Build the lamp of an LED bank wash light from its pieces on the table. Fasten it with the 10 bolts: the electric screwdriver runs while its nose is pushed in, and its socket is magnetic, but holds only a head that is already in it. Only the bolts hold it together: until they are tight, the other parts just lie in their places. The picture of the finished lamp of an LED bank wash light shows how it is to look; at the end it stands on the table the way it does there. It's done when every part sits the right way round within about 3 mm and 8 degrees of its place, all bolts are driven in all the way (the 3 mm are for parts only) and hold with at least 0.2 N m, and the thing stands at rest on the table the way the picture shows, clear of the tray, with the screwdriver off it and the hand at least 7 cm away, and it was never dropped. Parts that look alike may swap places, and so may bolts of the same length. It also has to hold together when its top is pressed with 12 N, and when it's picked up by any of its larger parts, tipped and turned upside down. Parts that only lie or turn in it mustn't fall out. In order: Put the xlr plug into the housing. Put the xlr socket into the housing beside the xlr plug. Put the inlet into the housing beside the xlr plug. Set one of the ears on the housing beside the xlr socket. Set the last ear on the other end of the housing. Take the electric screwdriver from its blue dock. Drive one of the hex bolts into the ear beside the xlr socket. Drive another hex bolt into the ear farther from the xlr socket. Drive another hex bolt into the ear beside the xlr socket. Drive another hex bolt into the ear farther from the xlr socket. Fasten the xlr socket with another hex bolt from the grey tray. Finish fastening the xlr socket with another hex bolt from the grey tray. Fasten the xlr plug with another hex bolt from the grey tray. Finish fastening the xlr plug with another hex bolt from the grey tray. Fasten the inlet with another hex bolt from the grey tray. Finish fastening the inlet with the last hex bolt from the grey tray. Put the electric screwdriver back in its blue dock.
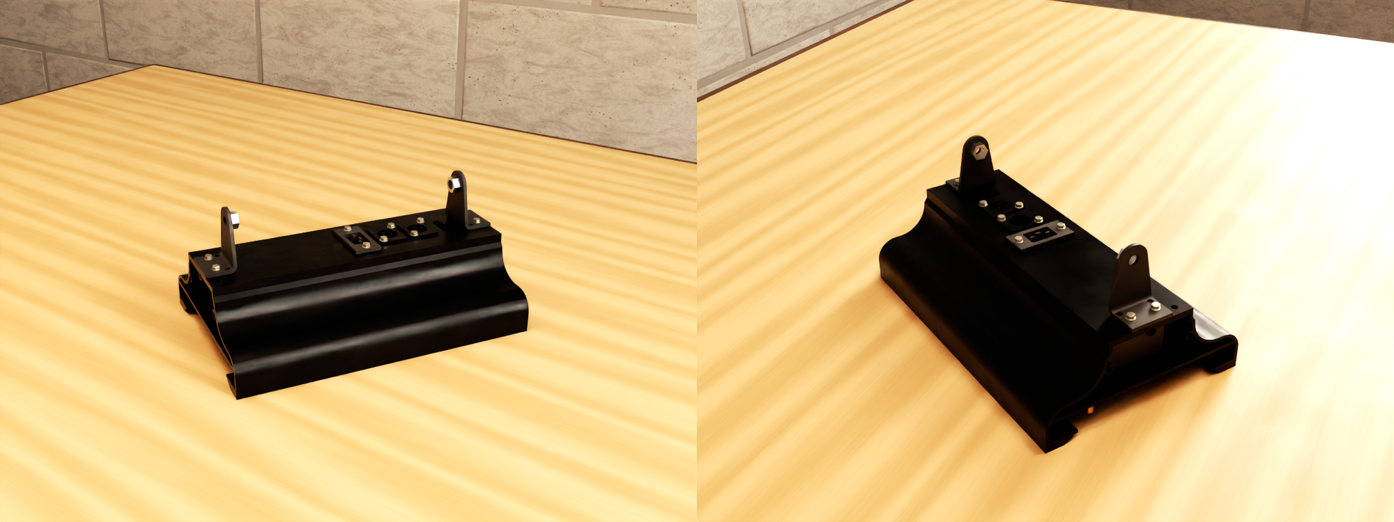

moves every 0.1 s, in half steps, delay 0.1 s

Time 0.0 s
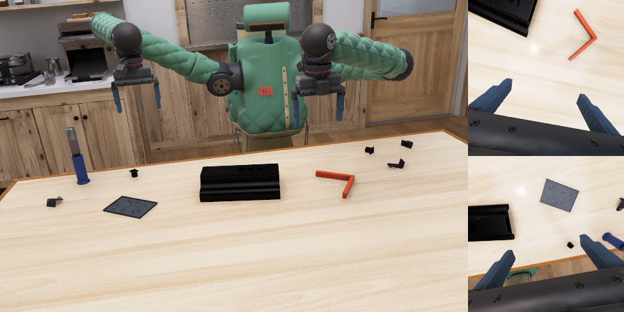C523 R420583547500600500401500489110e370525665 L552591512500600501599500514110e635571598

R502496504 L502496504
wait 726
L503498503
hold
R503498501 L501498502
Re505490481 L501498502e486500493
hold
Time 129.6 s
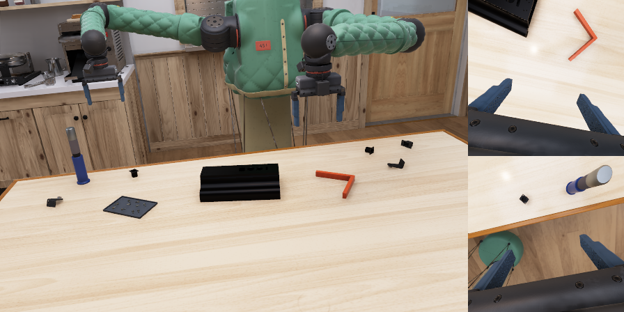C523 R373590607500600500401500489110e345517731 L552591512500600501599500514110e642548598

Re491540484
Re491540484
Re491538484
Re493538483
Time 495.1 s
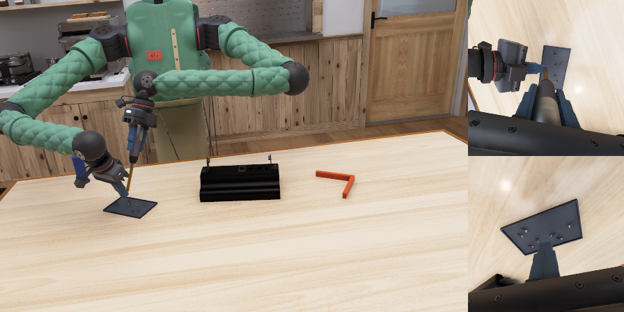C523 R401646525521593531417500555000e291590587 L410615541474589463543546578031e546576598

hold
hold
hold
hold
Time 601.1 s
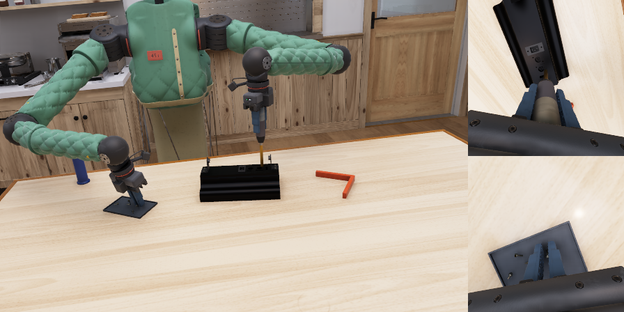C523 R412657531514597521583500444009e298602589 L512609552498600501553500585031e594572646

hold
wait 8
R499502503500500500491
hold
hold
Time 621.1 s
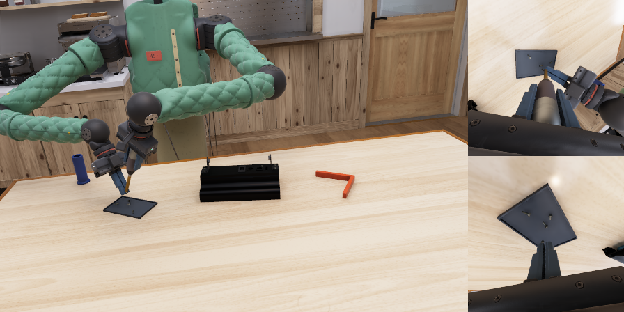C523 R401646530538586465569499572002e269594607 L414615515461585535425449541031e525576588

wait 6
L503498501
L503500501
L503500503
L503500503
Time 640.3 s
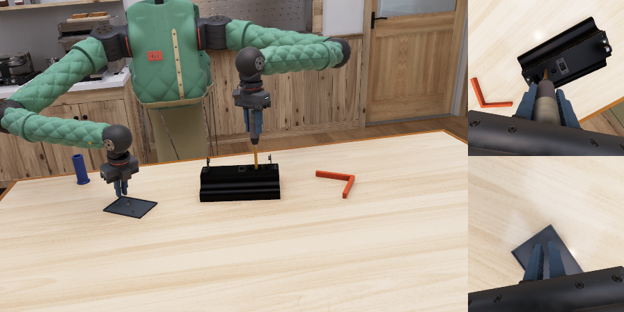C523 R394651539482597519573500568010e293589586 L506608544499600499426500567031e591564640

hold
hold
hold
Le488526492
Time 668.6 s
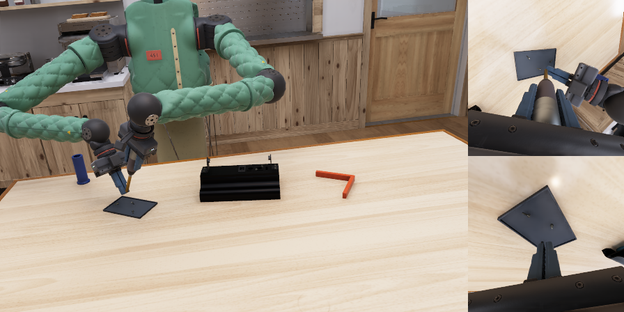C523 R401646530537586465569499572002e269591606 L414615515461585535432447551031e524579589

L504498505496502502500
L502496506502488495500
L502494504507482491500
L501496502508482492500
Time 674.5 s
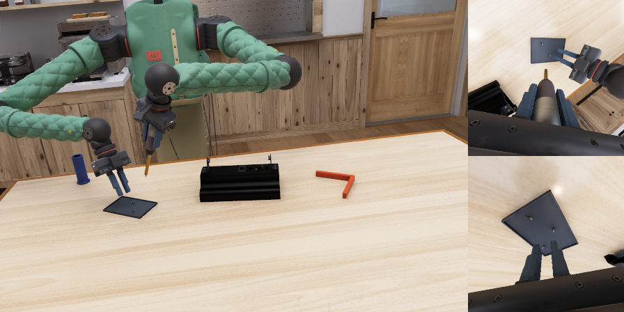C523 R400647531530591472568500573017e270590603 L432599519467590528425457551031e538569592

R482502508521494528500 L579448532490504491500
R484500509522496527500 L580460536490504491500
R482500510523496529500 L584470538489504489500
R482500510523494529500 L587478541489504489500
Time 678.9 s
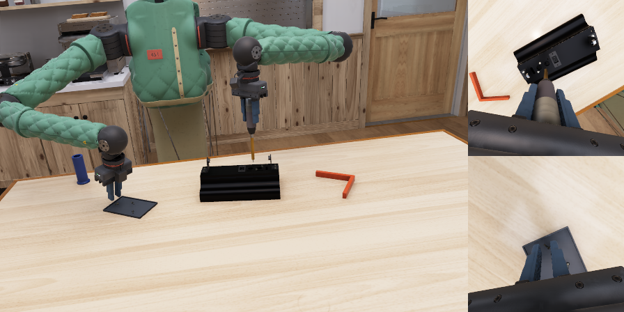C523 R389651535479596516560500580017e291582585 L505601550498600499426500567031e594559642

hold
hold
hold
hold
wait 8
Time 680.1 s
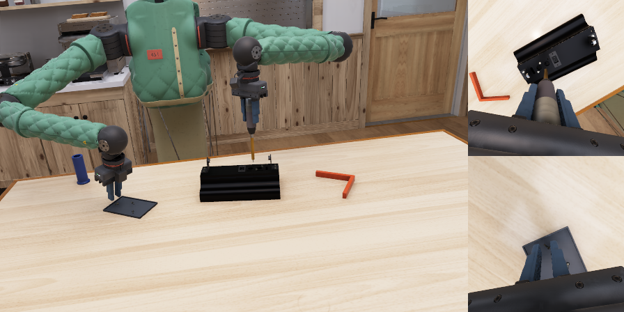C523 R389651535479596516560500580017e291582585 L505601550498600499426500567031e594559642

hold
hold
hold
hold
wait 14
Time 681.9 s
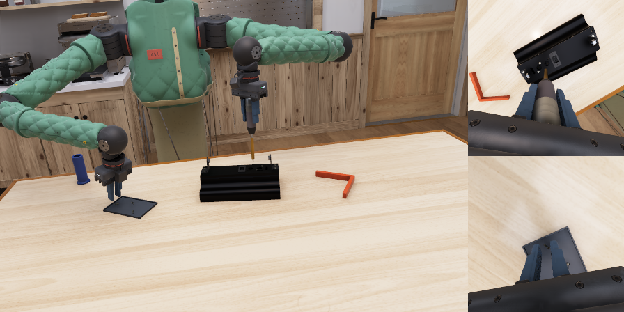C523 R389651535479596516560500580017e291582585 L505601550498600499426500567031e594559642

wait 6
L497500503
L497510503
L499514503
L498510501
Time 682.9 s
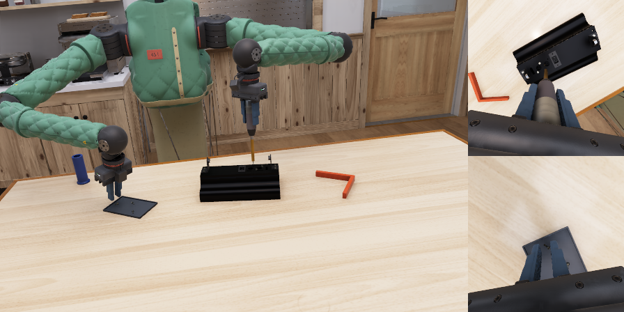C523 R389651535479596515560500580017e291582585 L504603551498600499426500567031e594560642

L498504501
L496502502
hold
L498496501
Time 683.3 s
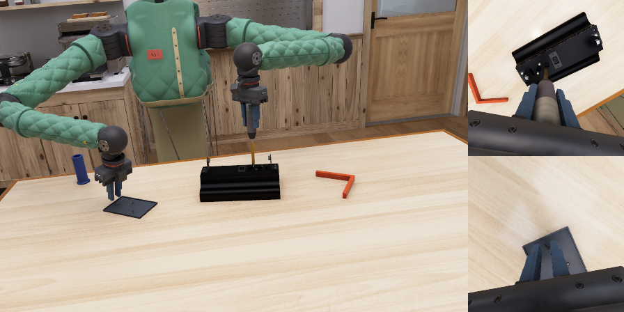C523 R389651535479596516560500580017e291582585 L504605550498600499426500567031e594561643

hold
hold
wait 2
L497496503499500498500
hold
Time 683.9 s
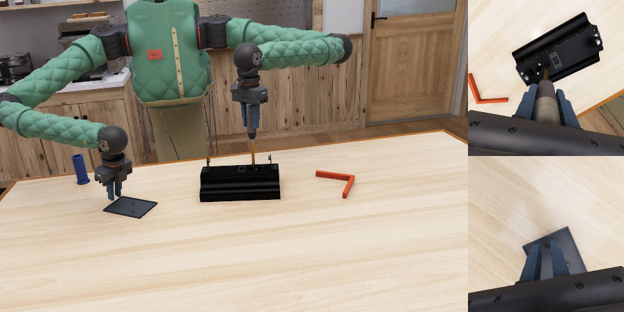C523 R389651535479596516560500580017e291582585 L505605550498600499426500567031e594561643

hold
L498496501
L497496499502498499500
hold
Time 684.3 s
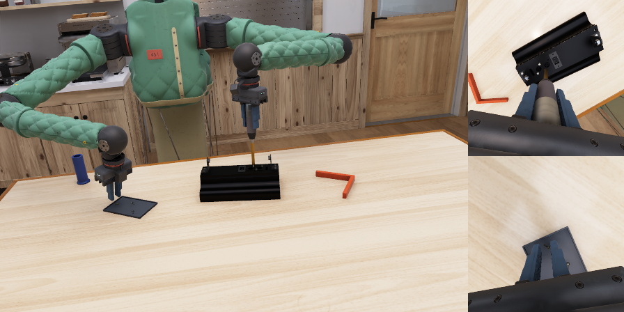C523 R389651535479596516560500580017e291582585 L504605550499600499426500567031e594561643

L499496503
L500498504499500498500
L496498506
hold
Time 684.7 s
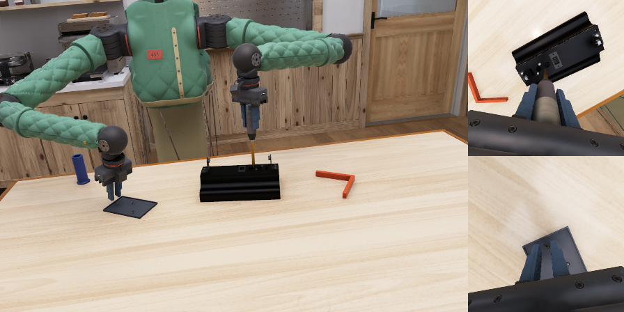C523 R389651535479596516560500580017e291582585 L504606550499600499426500567031e593561642

L494496500
L495498498
L499498498
hold
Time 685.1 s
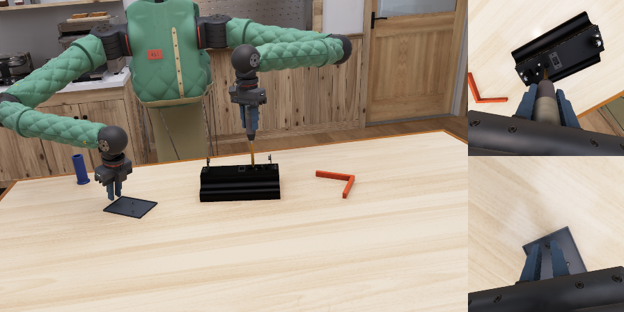C523 R389651535479596516560500580017e291582585 L504606550500600499426500567031e593561641

L502496504
L500496504
hold
hold
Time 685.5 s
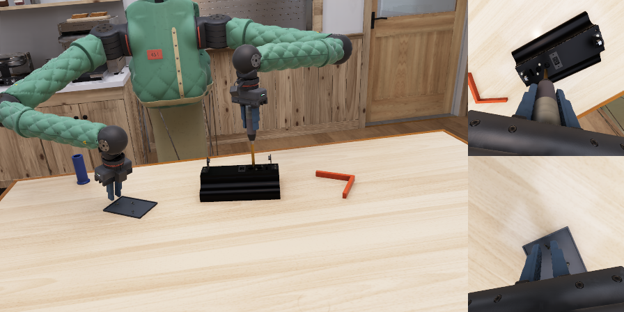C523 R389651535479596515560500580017e291582585 L504607550499600499426500567031e593561642

hold
hold
Le486544488
hold
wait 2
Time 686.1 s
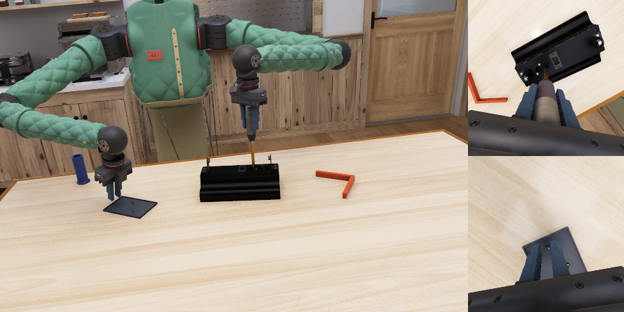C523 R389651535479596516560500580017e291583585 L504607550499600499426500567031e592566642

L499500503
L499504503
L499508503
L499510503
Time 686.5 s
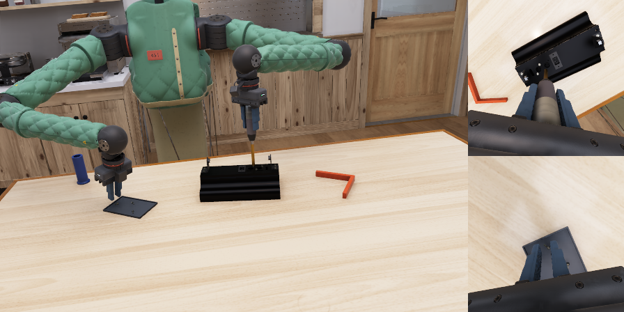C523 R389650535479597515560500580017e291582585 L504607550499600499426500567031e593566642

hold
hold
hold
hold
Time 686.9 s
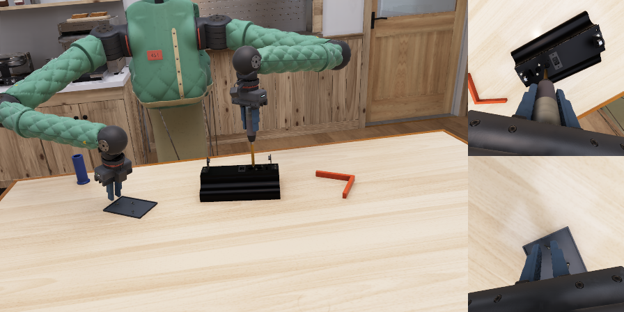C523 R389651535479596516560500580017e291582585 L504608550499600499426500567031e592567642

hold
hold
hold
Le489524489
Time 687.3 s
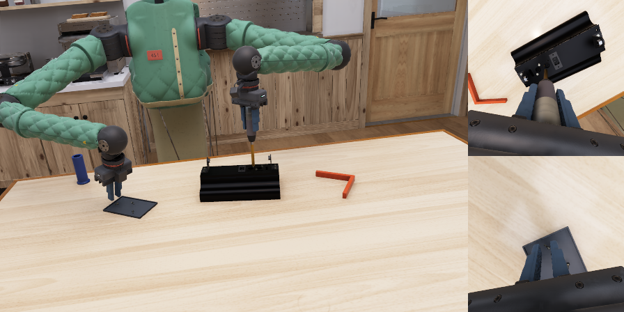C523 R389651535479596516560500580017e291582585 L504608550499600499426500567031e592567642

L499506503
hold
hold
hold
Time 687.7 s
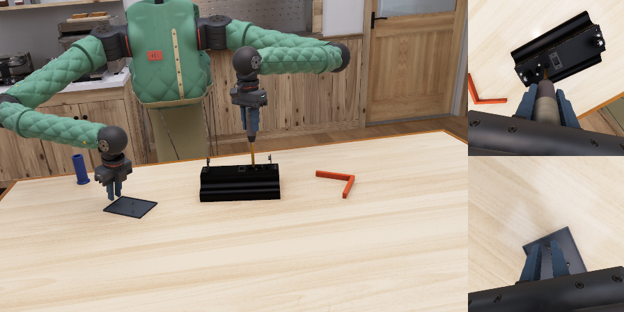C523 R389651535479596516560500580017e291583585 L504608550499600499425500567031e592569642

hold
L499506503
hold
hold
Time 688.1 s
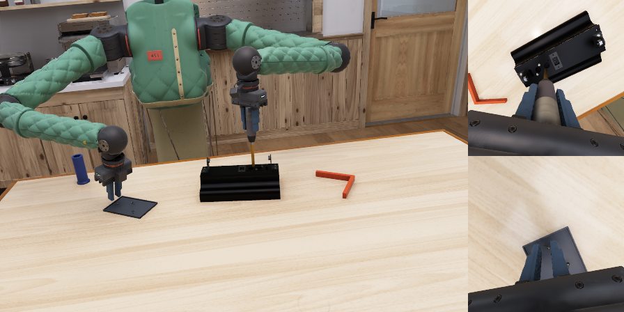C523 R389651535479596515560500580017e291583585 L504608550499600499425500567031e592569642

hold
hold
L499506503
hold
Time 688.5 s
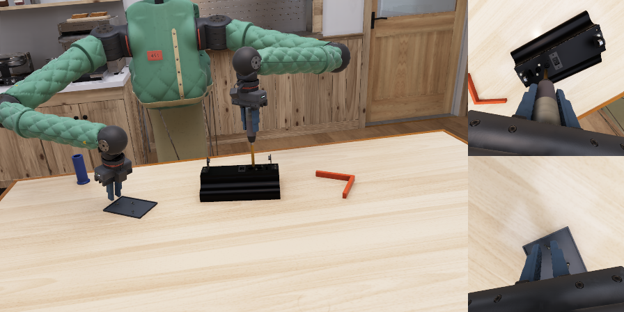C523 R389651535479596516560500580017e291583585 L504608550499600499425500567031e592569642

hold
hold
hold
L499506503
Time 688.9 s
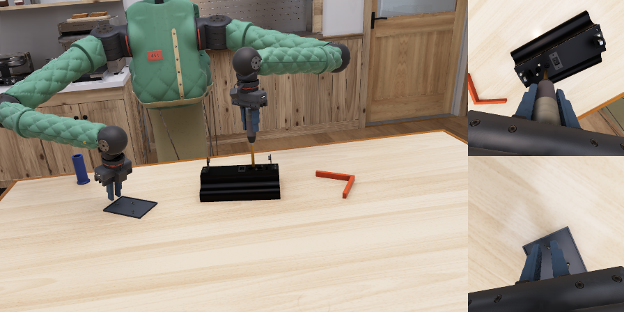C523 R389651535479596515560500580017e291583585 L504608550499600499425500567031e592569642

hold
hold
hold
hold
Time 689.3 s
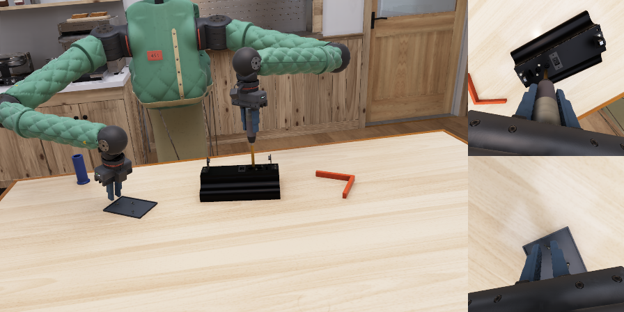C523 R389651535479596515560500580017e291583585 L504608550499600499425500567031e592569642

L499506503
hold
hold
hold
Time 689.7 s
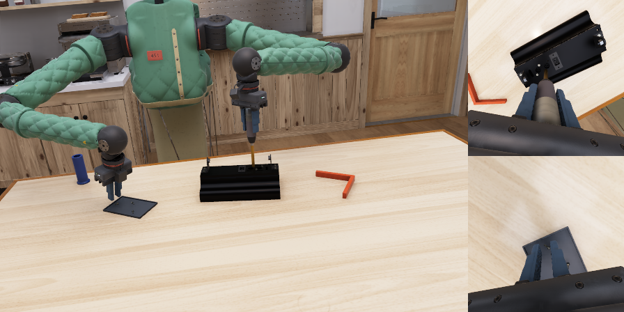C523 R389651535479596515560500580017e291583585 L504609550499600499425500567031e592569642

hold
L499506503
hold
hold
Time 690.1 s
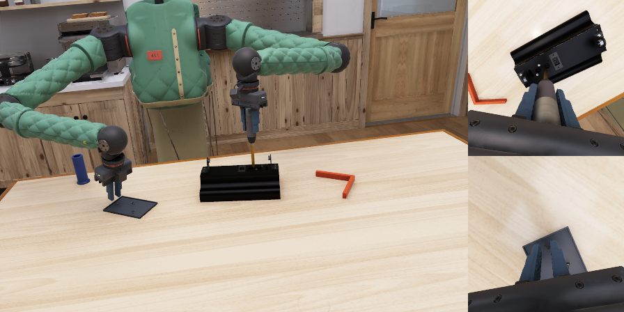C523 R389651535479596515560500580017e291583585 L504609550499600499425500567031e592569642

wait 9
R499498503500500500494
R499498503498508501500
R498498501494520502500
R498498501492536506500e507504497
R498498501488550507500
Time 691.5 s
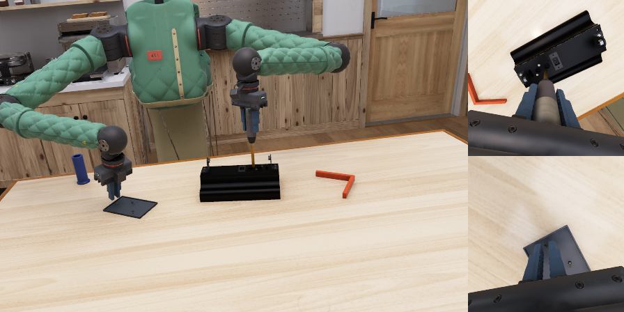C523 R389651535479597515568503573011e291583585 L504609550499600499425500567031e592569642

R500498500484558509500
R499498503482562510500
R499498503482564510500
R498498501484564509500
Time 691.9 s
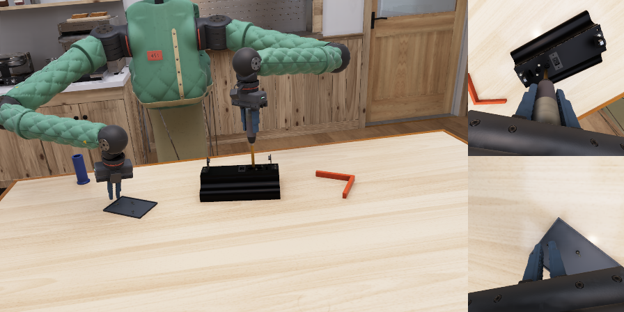C523 R390651535479597513592515535011e290585586 L504609550499600499425500567031e592569642

R500498500484564509500
R499498503484562509500
R499498503482564510500
R498498501482564510500e511512500
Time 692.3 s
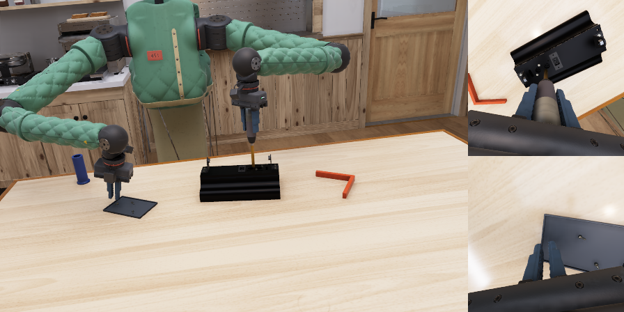C523 R390651535478597512596523486011e291588587 L504609550499600499425500567031e592569642

R501498502483562507500
R501498502483564507500
R499500503483564507500
R498498501483564507500
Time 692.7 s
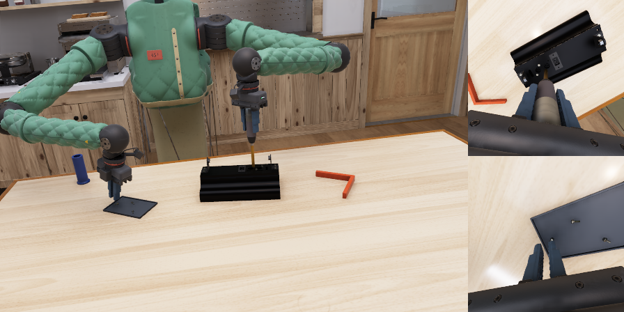C523 R391651534478597510576524439011e291591588 L504609550499600499425500567031e592569642

R498498501482564508500
R499498503481564506500e507502497
R500496500483562505500e504480490
R497496499483562505500
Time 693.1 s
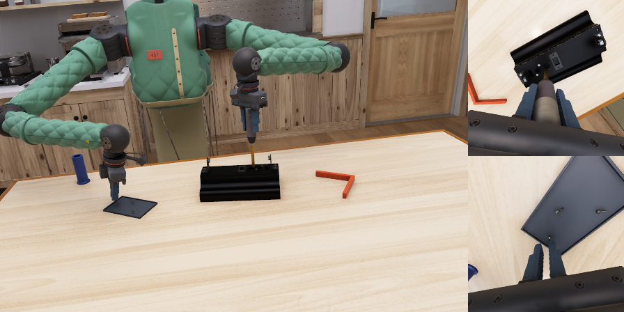C523 R391651534477597508537516408011e291593589 L504609550499600499425500567031e592569642

R498498501483564505500
R499500503483564505500e509518501
R498498501483566505500
R498498501482564503500e507506497
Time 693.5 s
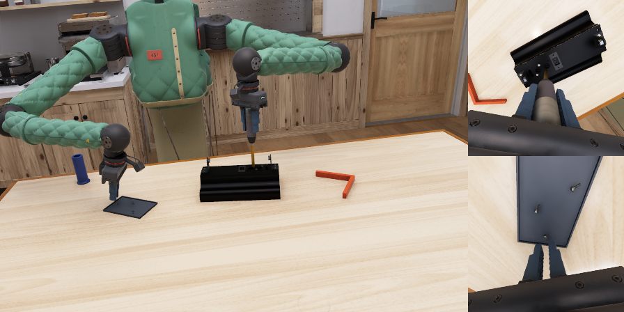C523 R391652533477597506488503401011e291593589 L504609550499600499425500567031e592569642

R500498500482562503500e505488491
R500496500482562503500 L499506503
R499498503482562503500
R499500503484564503500e510518502
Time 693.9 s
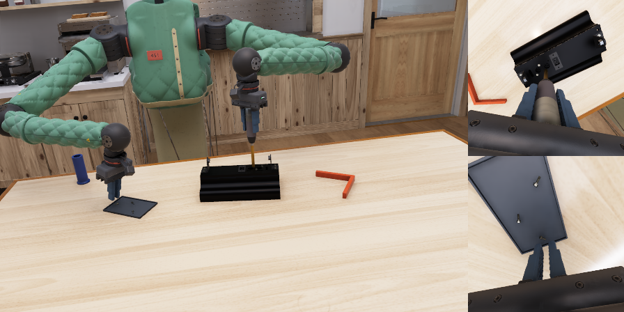C523 R390651532476597504443490418011e291593589 L504609550499600499425500567031e592569642

R500498500482564503500
R500498500482562503500e508494492
R499500503481564501500e505490491
R498496501481564501500
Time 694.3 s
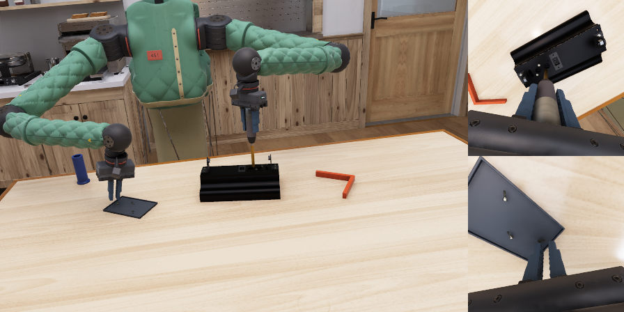C523 R390652532476597503412479456011e291594590 L504609550499600499425500567031e592569642

R499498503481564501500
R498498501483564501500e510520504
R498498501483564501500e505494496
R498498501481564501500e503488492
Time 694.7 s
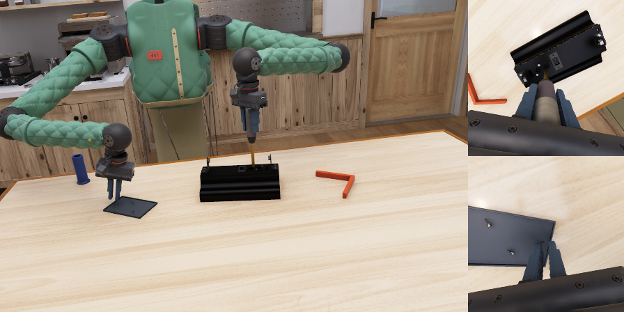C523 R389652532476597501403476506011e291597591 L504609550499600499425500567031e592569642

R500498500480562500500
R501498502480562500500
R498498501480564500500e510520504
R498498501482562499500e506494493
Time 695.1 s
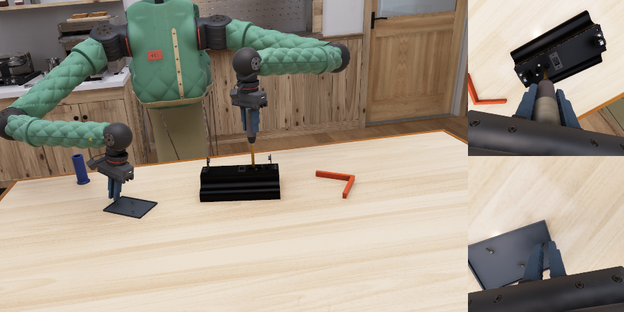C523 R389651532475597499418480554011e291597591 L504609550499600499425500567031e592569642

R498498501482562499500e505490491
R498496501480564500500
R499498503480562500500
R499500503481558497500e511522506
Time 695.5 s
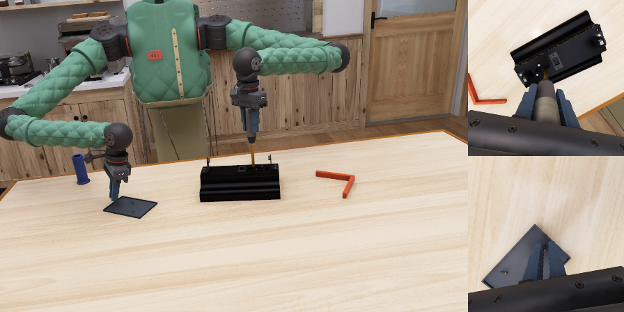C523 R388651532474597497454490588011e291597591 L504609550499600499425500567031e592569642

R499498503486546497500
R498496501491532499500
R499498503496518500500
hold
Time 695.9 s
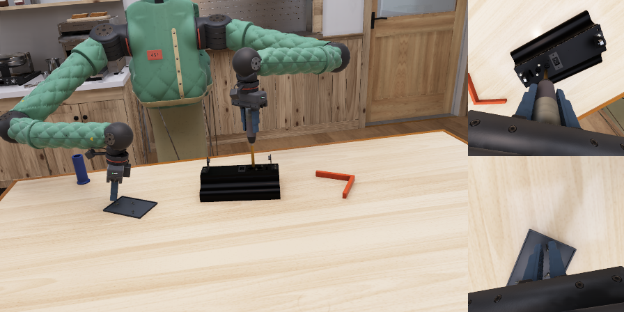C523 R388651533474597496483499599011e291601593 L504609550499600499426500567031e592569642

hold
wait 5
R500500500
R501506502
R499512503
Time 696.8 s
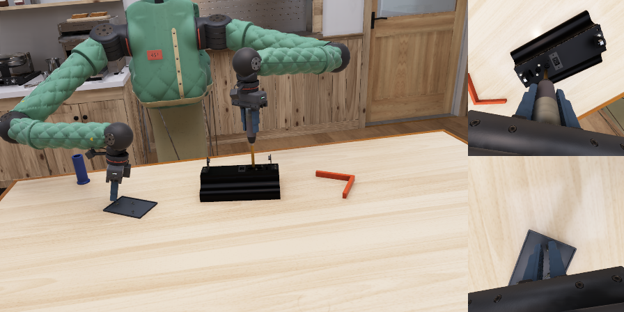C523 R388652533475597496484500599011e291601593 L504609550499600499425500567031e592569642

R499512503
R498510501
R498506501
R498504501
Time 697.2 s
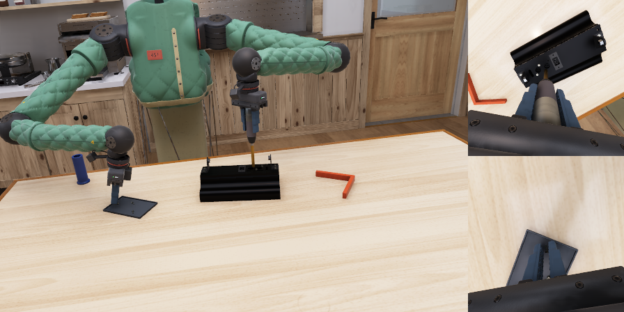C523 R388655533475597496484500599011e292603594 L504609550499600499426500567031e592569642

hold
hold
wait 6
R499498503
R499500503498500501500
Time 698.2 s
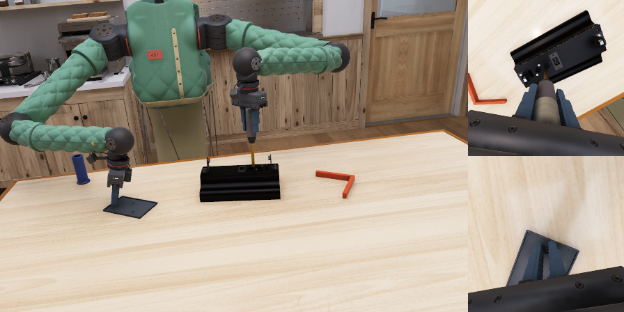C523 R388655533475597496484500599011e292603594 L504609550499600499426500567031e592569642

R499502503
R499502503
R500502500
R500502500
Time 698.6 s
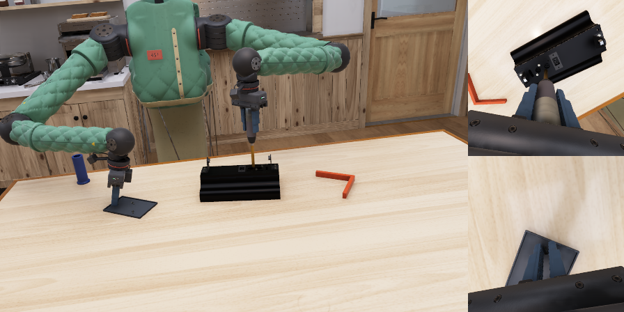C523 R388656533474596496484500599011e292603594 L504609550499600499426500567031e592569642

R499502503
R499502503
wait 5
Re524564525
hold
